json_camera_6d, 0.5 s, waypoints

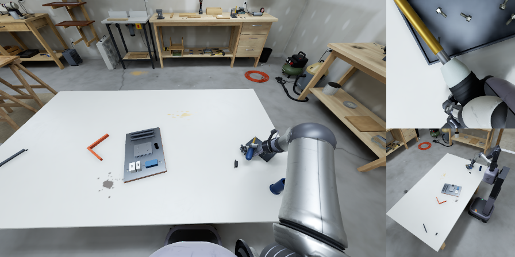R 277 96 743, -83 -26 49, 8 82 57, 0, tips 14 56 98, 17 60 104, 4 32 102, -10 46 101. Base. Head 0 50. Camera 1438, 0 -65 -76
{"arm": {"position": [0.277, 0.096, 0.743], "rotation": [0.555, -0.506, 0.660, 0.075, 0.821, 0.567], "gripper": 0.000, "thumb": [0.014, 0.056, 0.098], "index": [0.017, 0.060, 0.104], "middle": [0.004, 0.032, 0.102], "ring": [-0.010, 0.046, 0.101]}, "base": [0.000, 0.000, 0.000], "head": [-0.001, 0.866]}

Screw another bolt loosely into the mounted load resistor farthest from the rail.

{"arm": {"position": [0.278, 0.090, 0.740], "rotation": [0.570, -0.496, 0.655, -0.030, 0.784, 0.620], "gripper": 0.000, "thumb": [0.017, 0.069, 0.089], "index": [0.017, 0.053, 0.103], "middle": [0.004, 0.028, 0.099], "ring": [-0.010, 0.044, 0.101]}, "base": [0.000, 0.000, 0.000], "head": [0.000, 0.866]}
